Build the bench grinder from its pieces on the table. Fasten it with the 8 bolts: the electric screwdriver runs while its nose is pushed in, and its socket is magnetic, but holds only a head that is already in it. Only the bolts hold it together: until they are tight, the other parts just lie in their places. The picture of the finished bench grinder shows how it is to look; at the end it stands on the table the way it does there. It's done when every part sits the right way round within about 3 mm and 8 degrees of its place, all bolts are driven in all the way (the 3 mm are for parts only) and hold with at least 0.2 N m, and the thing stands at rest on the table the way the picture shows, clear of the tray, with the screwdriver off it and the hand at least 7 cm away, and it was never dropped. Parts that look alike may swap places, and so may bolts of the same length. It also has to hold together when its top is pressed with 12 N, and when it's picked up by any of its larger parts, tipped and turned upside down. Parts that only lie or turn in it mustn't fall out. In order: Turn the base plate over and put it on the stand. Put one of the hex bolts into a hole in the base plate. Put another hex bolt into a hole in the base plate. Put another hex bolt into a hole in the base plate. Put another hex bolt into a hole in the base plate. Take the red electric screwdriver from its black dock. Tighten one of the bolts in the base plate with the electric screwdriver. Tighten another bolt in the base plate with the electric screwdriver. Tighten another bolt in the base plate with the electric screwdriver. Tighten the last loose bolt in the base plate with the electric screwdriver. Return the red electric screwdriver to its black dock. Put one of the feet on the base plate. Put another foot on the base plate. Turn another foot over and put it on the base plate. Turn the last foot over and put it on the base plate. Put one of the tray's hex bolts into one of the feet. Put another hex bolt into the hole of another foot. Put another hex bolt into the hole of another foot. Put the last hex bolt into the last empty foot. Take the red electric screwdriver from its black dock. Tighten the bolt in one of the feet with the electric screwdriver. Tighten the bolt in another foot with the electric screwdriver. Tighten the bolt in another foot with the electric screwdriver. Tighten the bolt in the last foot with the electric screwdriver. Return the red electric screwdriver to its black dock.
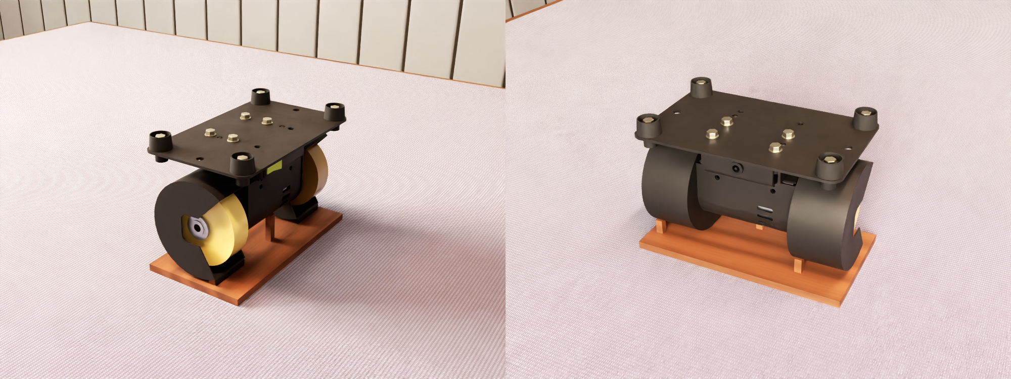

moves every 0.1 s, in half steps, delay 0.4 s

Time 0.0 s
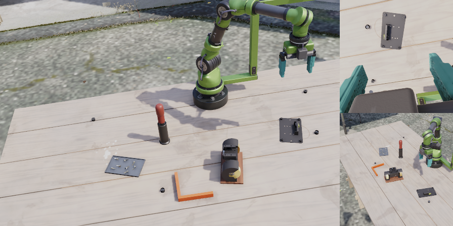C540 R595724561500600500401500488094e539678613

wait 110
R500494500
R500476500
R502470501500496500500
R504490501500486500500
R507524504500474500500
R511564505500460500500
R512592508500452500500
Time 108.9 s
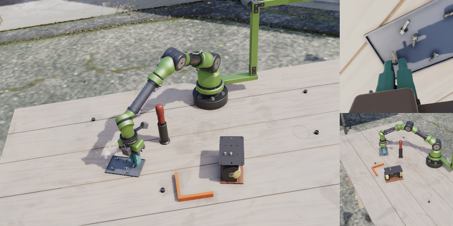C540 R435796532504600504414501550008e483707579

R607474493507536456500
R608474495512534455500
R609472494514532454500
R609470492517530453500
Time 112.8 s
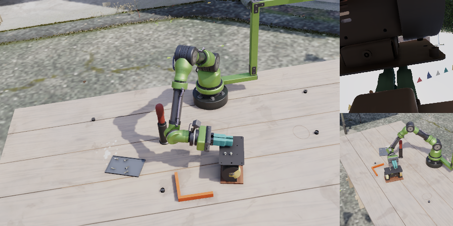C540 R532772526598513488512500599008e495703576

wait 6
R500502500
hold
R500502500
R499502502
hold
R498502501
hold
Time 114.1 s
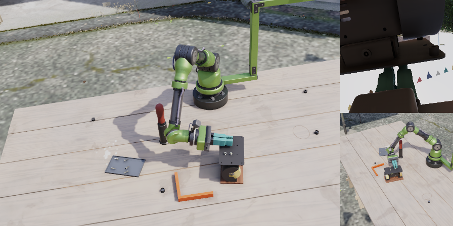C540 R532772526598513488512500599008e495703576

R498502501
R496502499
R496504499
R497502497
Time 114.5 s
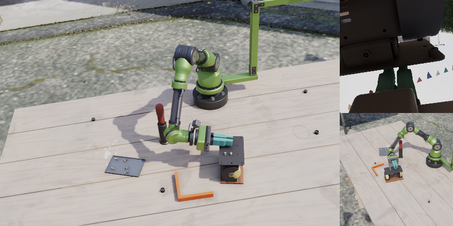C540 R532772526598513488513500599008e494703576

R497502497
hold
R499500496
R501500496
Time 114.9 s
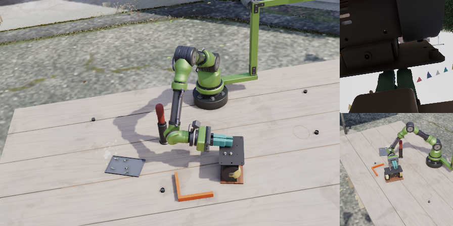C540 R532773526598512488512500599008e494703576

R501500498
R500500500
hold
R499500502
hold
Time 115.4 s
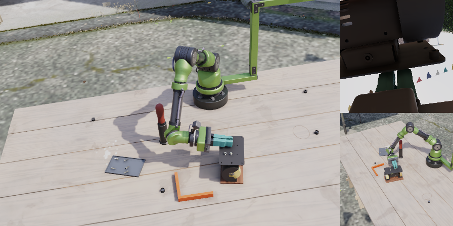C540 R532773526599513488512499599008e494704575

R499502502
R498502501
R498502499
R499502498
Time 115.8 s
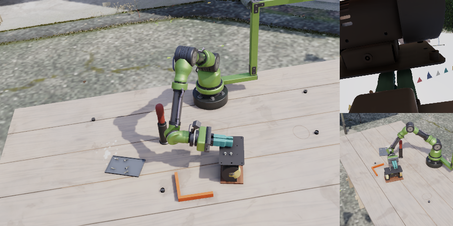C540 R532773526598513488513500599008e494703576

hold
hold
hold
hold
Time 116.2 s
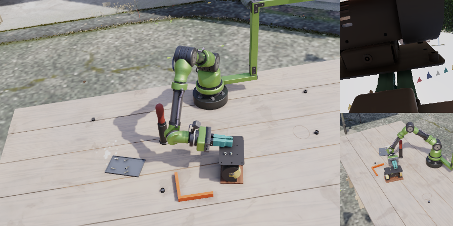C540 R532774526598513487513500599008e494704575

Re476500509
hold
hold
hold
